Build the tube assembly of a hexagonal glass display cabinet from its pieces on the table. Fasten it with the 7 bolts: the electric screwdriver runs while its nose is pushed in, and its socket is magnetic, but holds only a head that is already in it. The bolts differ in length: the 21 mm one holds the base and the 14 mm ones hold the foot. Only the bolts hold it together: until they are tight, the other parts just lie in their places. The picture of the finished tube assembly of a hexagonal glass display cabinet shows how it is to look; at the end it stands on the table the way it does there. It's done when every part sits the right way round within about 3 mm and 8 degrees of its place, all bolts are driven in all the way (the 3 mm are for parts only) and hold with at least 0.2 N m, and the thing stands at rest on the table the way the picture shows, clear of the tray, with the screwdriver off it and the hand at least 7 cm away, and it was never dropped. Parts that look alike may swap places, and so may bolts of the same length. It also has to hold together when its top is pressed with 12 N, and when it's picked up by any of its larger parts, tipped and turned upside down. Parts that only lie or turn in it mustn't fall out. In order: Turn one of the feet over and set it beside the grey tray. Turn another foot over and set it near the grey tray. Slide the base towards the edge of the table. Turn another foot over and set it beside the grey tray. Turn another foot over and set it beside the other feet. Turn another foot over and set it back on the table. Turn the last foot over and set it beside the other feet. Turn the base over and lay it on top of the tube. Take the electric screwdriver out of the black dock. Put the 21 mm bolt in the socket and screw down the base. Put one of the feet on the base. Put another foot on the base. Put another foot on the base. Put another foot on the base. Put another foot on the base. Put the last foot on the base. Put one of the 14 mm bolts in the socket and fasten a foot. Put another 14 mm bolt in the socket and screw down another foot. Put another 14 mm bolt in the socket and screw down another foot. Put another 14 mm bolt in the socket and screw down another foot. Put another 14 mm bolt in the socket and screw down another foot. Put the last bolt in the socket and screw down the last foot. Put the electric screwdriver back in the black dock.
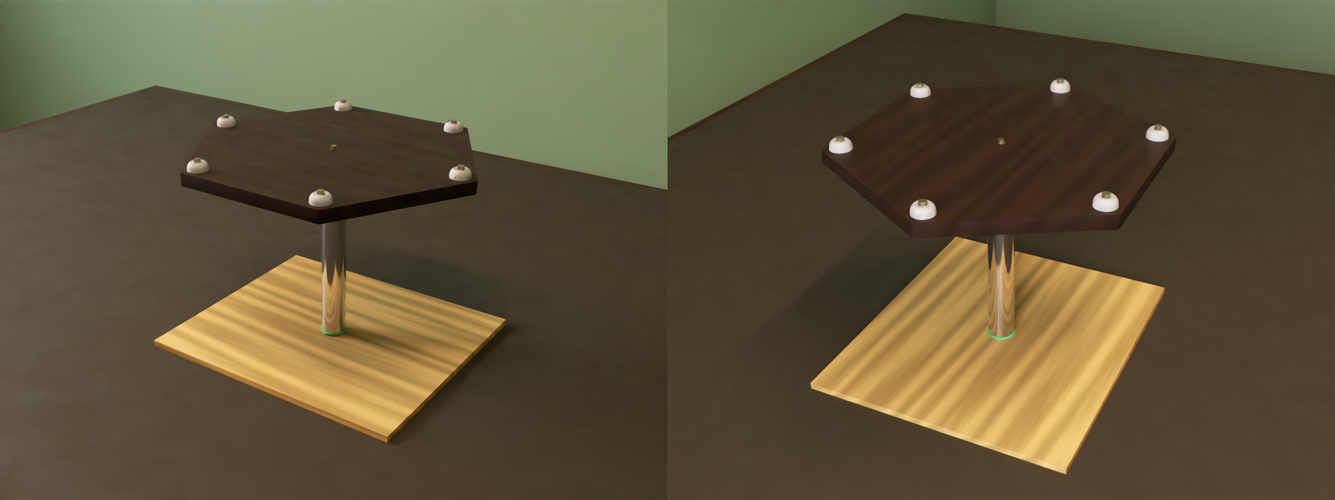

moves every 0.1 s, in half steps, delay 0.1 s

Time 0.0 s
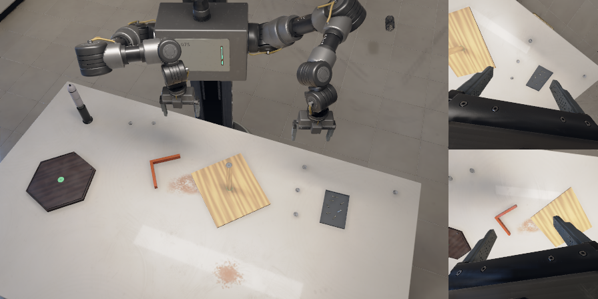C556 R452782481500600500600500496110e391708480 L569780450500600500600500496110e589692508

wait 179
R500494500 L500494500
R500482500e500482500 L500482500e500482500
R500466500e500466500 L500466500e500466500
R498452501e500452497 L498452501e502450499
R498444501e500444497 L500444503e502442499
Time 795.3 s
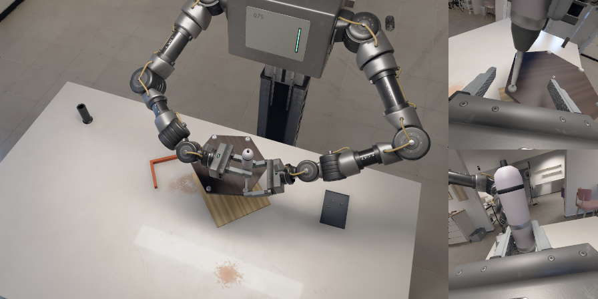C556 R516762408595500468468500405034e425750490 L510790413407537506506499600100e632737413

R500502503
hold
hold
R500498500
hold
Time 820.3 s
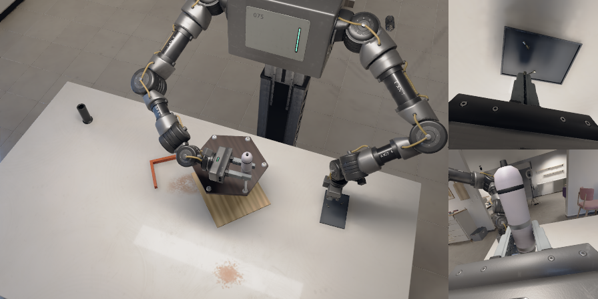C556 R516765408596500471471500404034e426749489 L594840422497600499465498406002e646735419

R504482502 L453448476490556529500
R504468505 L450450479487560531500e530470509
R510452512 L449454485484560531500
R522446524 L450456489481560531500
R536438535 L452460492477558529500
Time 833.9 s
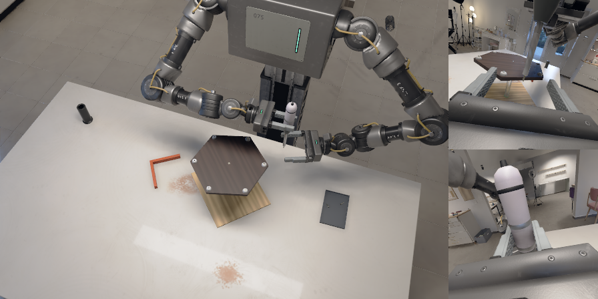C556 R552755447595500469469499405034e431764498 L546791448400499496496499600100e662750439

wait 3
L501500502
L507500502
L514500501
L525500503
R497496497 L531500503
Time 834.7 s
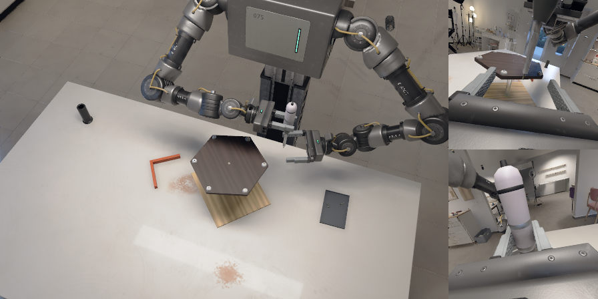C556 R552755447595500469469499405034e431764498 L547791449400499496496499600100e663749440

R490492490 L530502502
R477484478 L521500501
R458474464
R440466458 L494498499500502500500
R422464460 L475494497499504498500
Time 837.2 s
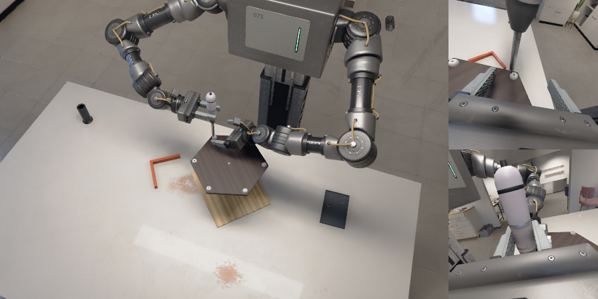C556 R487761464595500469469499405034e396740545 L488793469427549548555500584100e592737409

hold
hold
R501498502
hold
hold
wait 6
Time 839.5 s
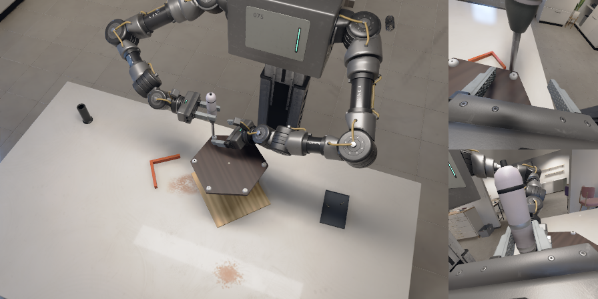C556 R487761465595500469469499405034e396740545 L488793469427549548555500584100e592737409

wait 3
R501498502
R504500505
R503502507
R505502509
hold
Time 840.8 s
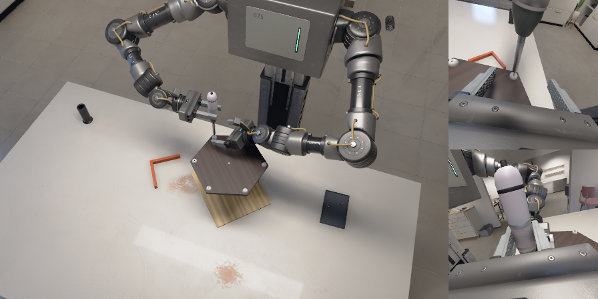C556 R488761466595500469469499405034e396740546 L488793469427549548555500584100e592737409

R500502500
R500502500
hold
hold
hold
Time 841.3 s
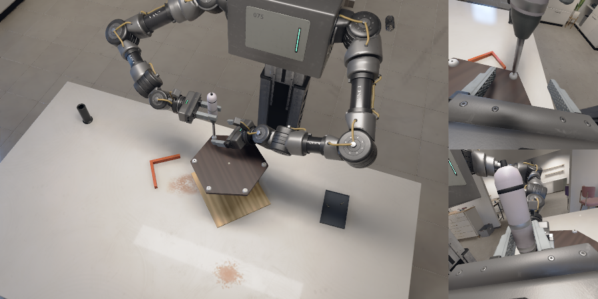C556 R488762466595500469469499405034e396740546 L488793469427549548555500584100e592737409

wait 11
R502500499
R502502499
R502504499
R500504500
R500504500
hold
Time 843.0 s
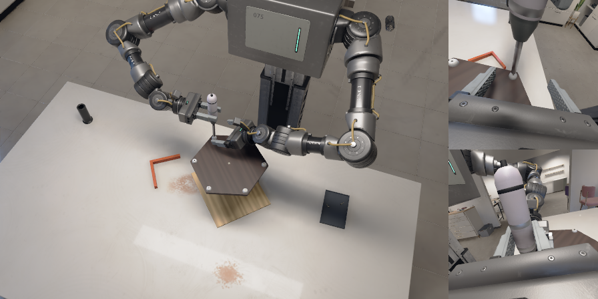C556 R488763466595500469469499405034e397741546 L488793469427549548555500584100e592737409

R501500502
R501500502
R500502500
hold
hold
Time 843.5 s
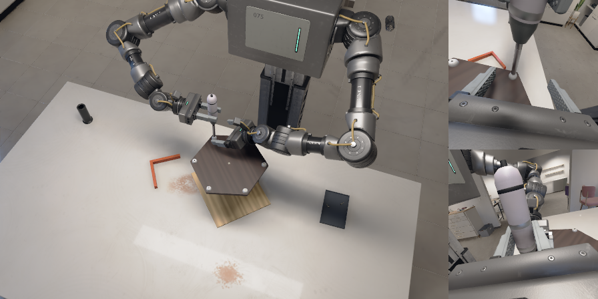C556 R488764466595500469469500405034e397741546 L488793469427549548555500584100e592737409

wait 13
R500502500
R501504502
R501506502
hold
R500506500
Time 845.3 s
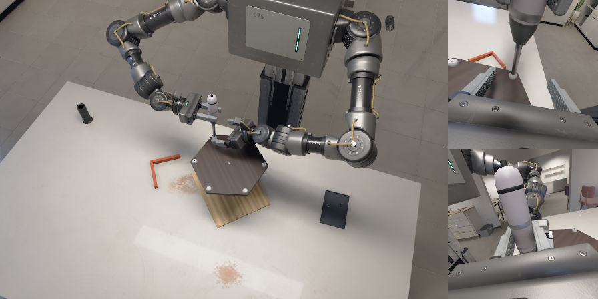C556 R488764466595500469469499405034e397741546 L488793469427549548555500584100e592737409

hold
R500506500
hold
R500506500
R500506500
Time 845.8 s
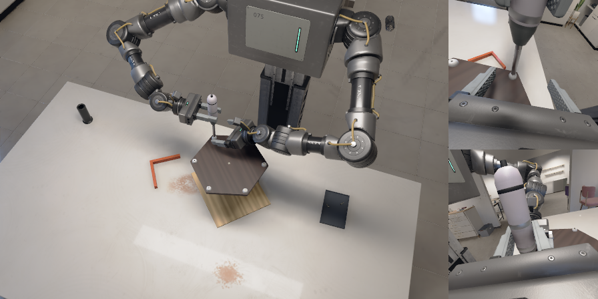C556 R488765466595500469469499405034e397742546 L488793469427549548555500584100e592737409

hold
R500506500
hold
R500506500
hold
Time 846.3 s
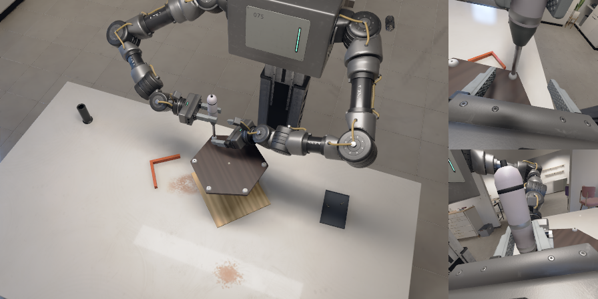C556 R488765466595500469469499405034e397742546 L488793469427549548555500584100e592737409

R500506500
hold
hold
Re510524512
R500506500
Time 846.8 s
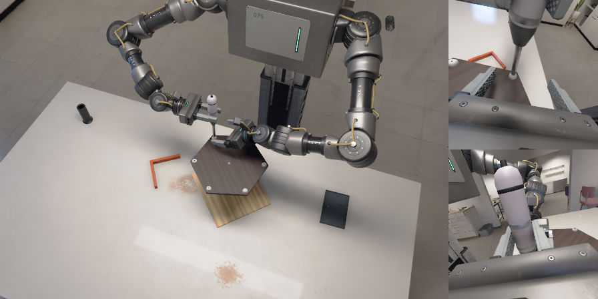C556 R488765466595500469469499405034e397742546 L488793469427549548555500584100e592737409

R500508500
hold
hold
hold
R500508500
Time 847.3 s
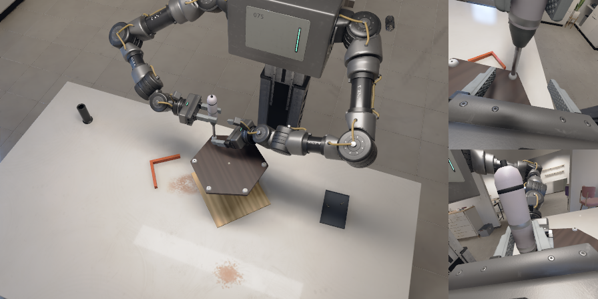C556 R488765466595500469469499405034e398745547 L488793469427549548555500584100e592737409

hold
hold
hold
hold
hold
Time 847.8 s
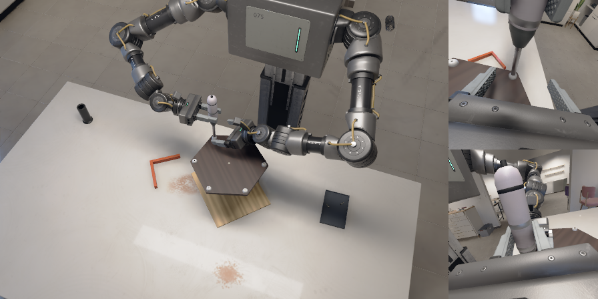C556 R488766466595500469469499405034e398745547 L488793469427549548555500584100e592737409

R500508500
hold
hold
hold
hold
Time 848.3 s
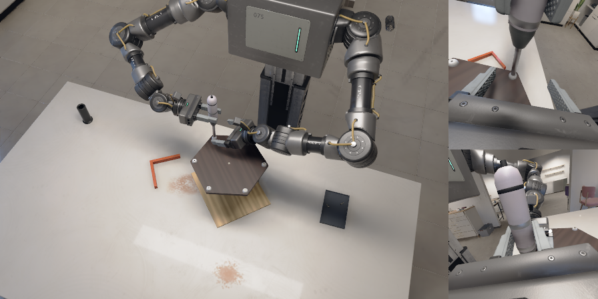C556 R488766466595500469469499405034e398745547 L488793469427549548555500584100e592737409

R500508500
hold
hold
hold
hold
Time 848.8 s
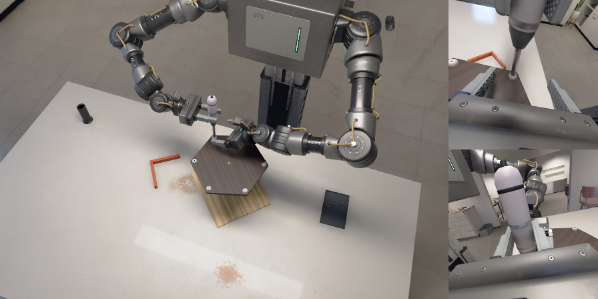C556 R488766466595500469469499405034e398745547 L488793469427549548555500584100e592737409

hold
hold
hold
hold
hold
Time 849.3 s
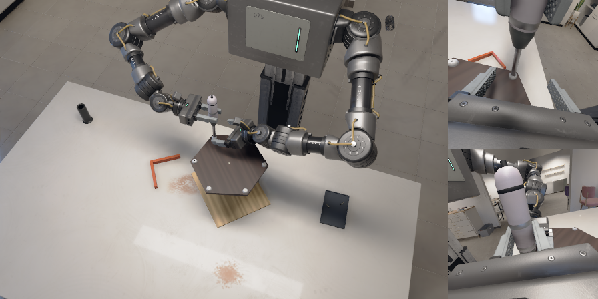C556 R488766466595500469469499405034e398745547 L488793469427549548555500584100e592737409

R500508500
hold
hold
hold
hold
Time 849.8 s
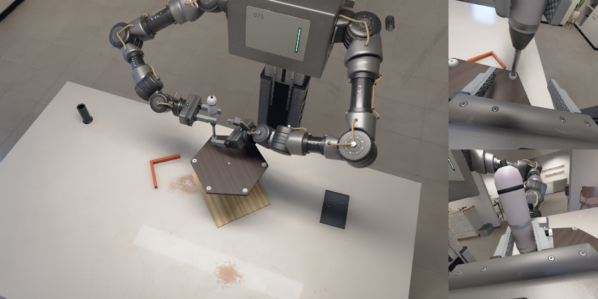C556 R488766466595500469469499405034e398745547 L488793469427549548555500584100e592737409

hold
hold
hold
hold
hold
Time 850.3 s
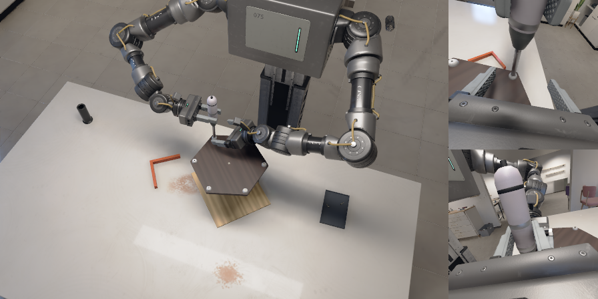C556 R488766466595500469469499405034e398745547 L488793469427549548555500584100e592737409

hold
hold
R500508500 L503498497
L509496492
L523490484500500500460
L543482470502500499460
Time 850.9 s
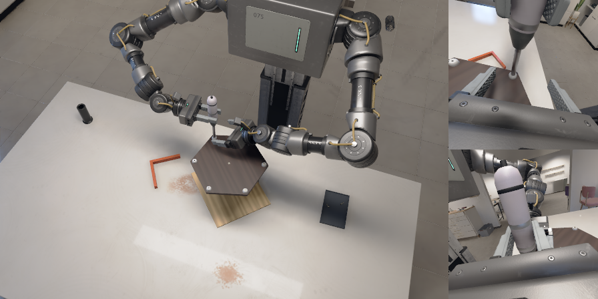C556 R488766466595500469469499405034e399745547 L489793469427549548555500584100e593736409

L561476458502498496460
L579478454502496490460
R502506499 L590484453502492483460
L599496454503488472465e578440491
L603506455505484465500
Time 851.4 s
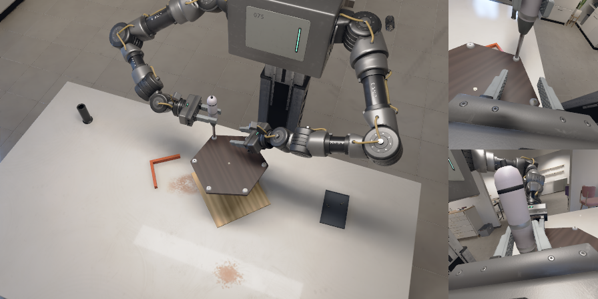C556 R488766466595500469469499405034e398745547 L505788459429553546552496585050e610728406

L606518456506480459500
L608526456506478459500e561450502
Re500502500 L608532459503476459500
L607538460503474459500
L605542459501472460500
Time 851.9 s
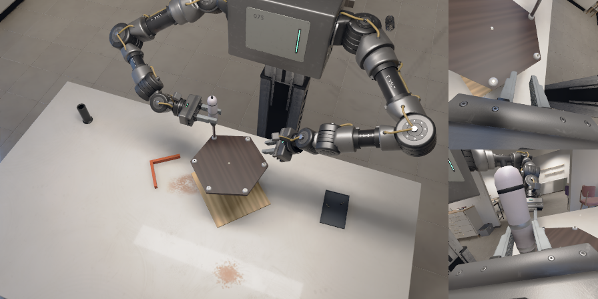C556 R488766466595500469469499405034e398746547 L532793448442573537532478592026e627715406

L608548459500472462500
L605548459498472463500
R500508500 L602552461498472466500
R500506500 L602558461496472467500
L602562461495472468500e538516518
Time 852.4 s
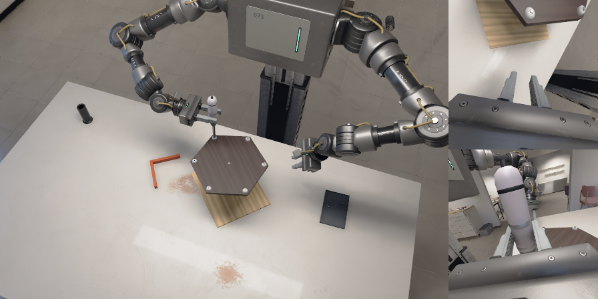C556 R488766466595500469469499405034e398745547 L558804438460588524500473596026e639711410

L599564461493472469500
L597564461493472469500
L595566462492472471500
L592570461490472472500e525536521
L591572463490472475500
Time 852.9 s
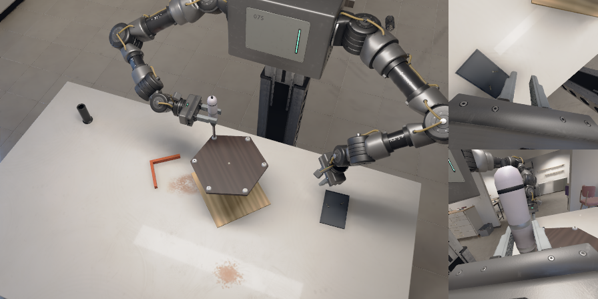C556 R488766466595500469469499405034e398746547 L583819428479597512471482594026e647715414

L585572465488472476500
L577572468489476480500
R500508500 L563568473490480485500
L543558480493486488500
L524548488
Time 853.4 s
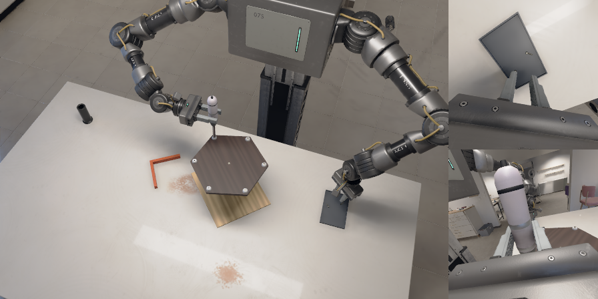C556 R488766466595500469469499405034e398745547 L603837420496600501449497586026e651724418

R500506500 L509534495497498497500
L502520499
L498508501
hold
hold
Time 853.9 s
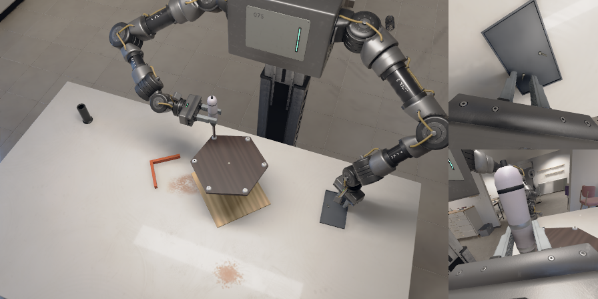C556 R488766466595500469469499405034e398745547 L607845419499600499446500584026e649729419

hold
hold
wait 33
L499502498500496500497
L500502497500488500500
L500502497500480500500
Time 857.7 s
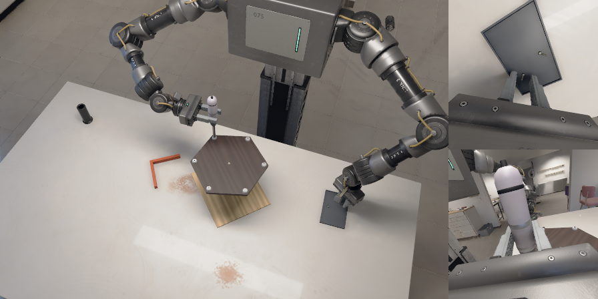C556 R488766466595500469469499405034e398745547 L607845419499600499446500584026e649729419

L502504499500476500497
L500506500500478500500
L500506500500486500497
L500506500
L500508500500500500496
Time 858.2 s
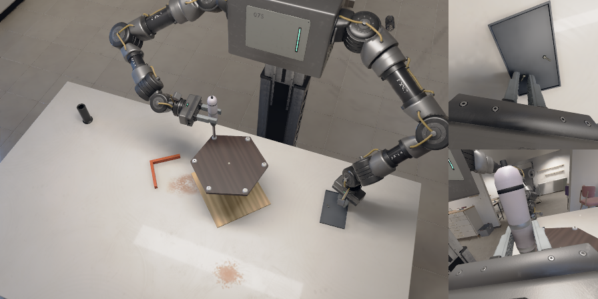C556 R488766466595500469469499405034e398745547 L607846418499600499432500574017e649730419

L500510500
L500510500
L500510500
L499508498
L499508498
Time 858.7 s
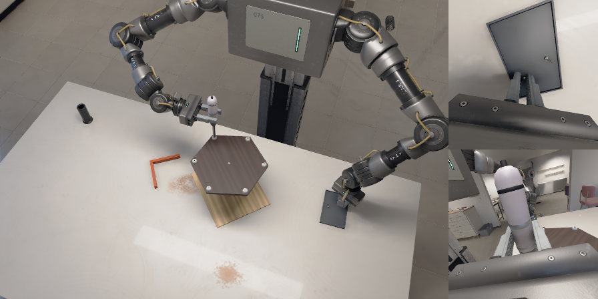C556 R488766466595500469469499405034e398745547 L607848418500600499432500574013e649732419

L500508500
L500508500
L500500500
hold
hold
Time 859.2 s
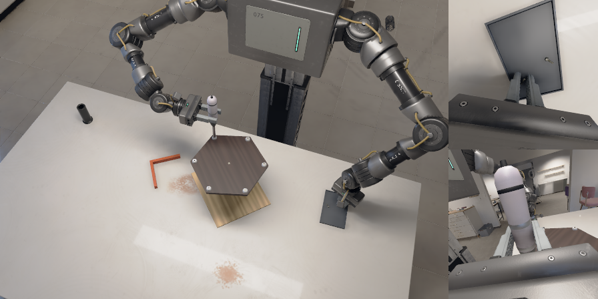C556 R488766466595500469469499405034e399745547 L607849418500600499432500574013e648732419

hold
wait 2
L499500498500500500497
hold
hold
L500500500500500500497
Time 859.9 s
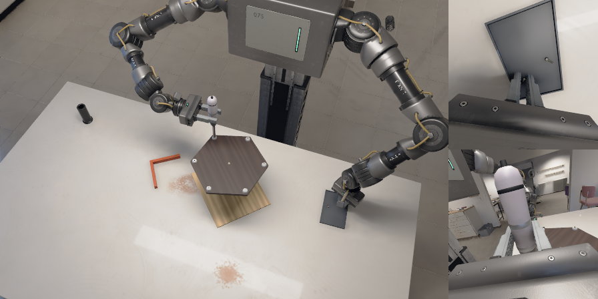C556 R488766466595500469469499405034e399745547 L607849418499600499432500574009e648732419

hold
hold
hold
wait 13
L497500503
L494500505
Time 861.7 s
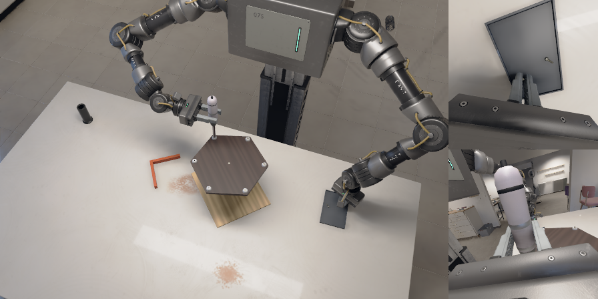C556 R488766466595500469469499405034e399745547 L607849418499600499432500574006e649732419

L492500506
L494500505500500500509
L495500504
hold
hold
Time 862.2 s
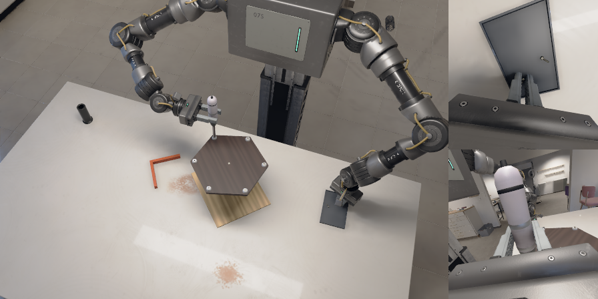C556 R488766466595500469469499405034e399745547 L605849420499600499432500574015e648733419

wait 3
L499498498
L500494500500500500507
L504490502
L508486507
L510488510
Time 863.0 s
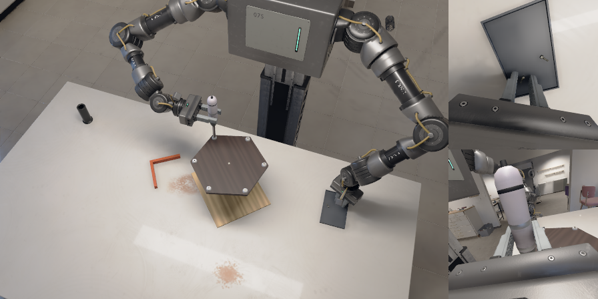C556 R488766466595500469469499405034e399745547 L606848420499600499432501574022e648732419

L512490511
L509494508
hold
hold
hold
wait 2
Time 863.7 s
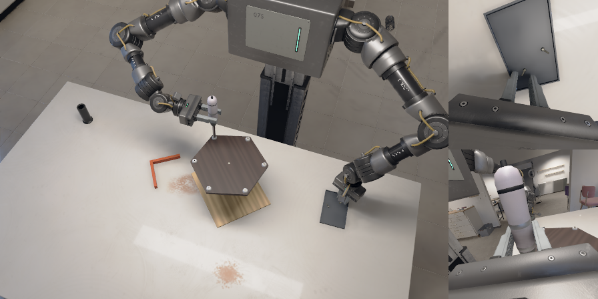C556 R488766466595500469469499405034e399745547 L608846422499600499432500574022e651731420

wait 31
L500502500500502500497
L502502499500512500500
L502504499500524500500
L502506499500522500497
L502510499
L502510499500502500497
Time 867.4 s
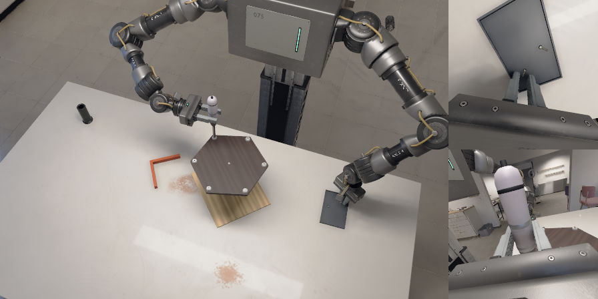C556 R488766466595500469469499405034e399745547 L608847422499600499442501582016e651731420

L499510498
L499510498500500500497
L500510500
L500508500
L500508500
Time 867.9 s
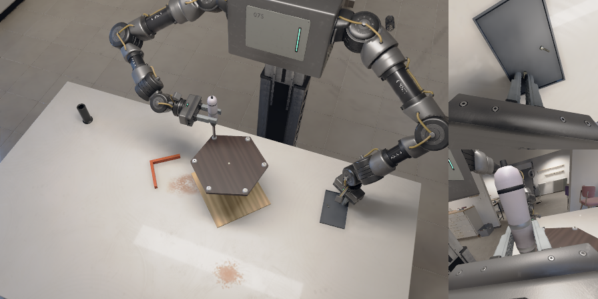C556 R488766466595500469469499405034e399745547 L608849422499600499442500582010e650732420

L500500500
hold
hold
hold
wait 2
L499500498500500500497
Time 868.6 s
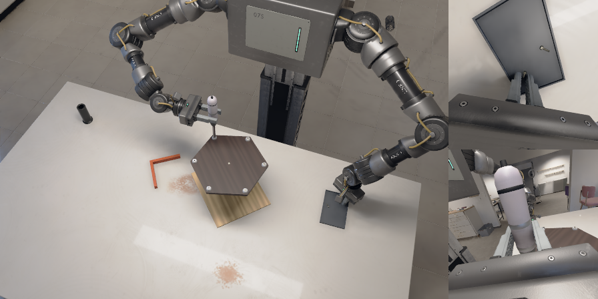C556 R488766466595500469469499405034e399745547 L608849422499600499442501582010e650732420

hold
hold
L500500500500500500497
hold
hold
hold
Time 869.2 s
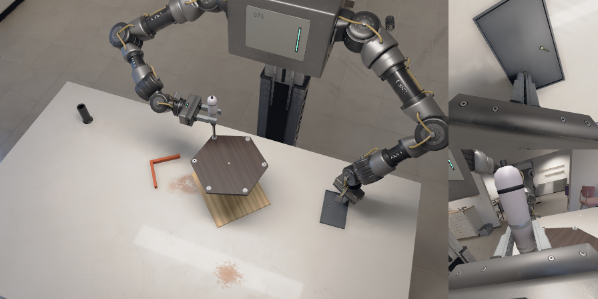C556 R488766466595500469469499405034e399745547 L608849422499600499442501582002e650732420

hold
L500500500500500500507
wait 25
R500504500
R500502500
R500498500
